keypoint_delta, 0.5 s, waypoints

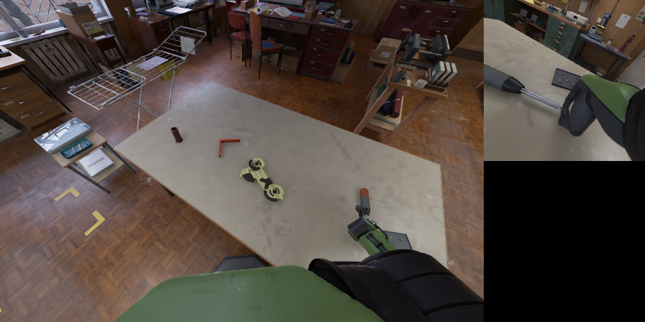R 544 760 146, 16 97 18, 93 -9 -35, 0, tips 18 41 106, 19 54 107, 7 44 64, -10 42 57. Base. Head -5 54. Camera 1531, 0 81 59, 100 0 0

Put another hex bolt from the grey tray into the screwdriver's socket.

R502499506t501503499i501497497m500500500r500500500 B500500500
